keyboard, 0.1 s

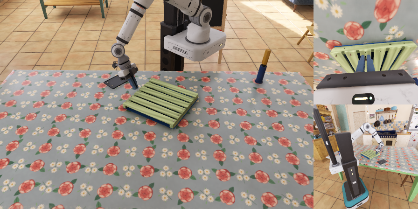R -122 841 1168, 38 90 -23, 52 -1 85, 6. Base. Camera 1672, 0 64 77, 100 0 0

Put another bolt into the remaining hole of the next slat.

> f2 x6
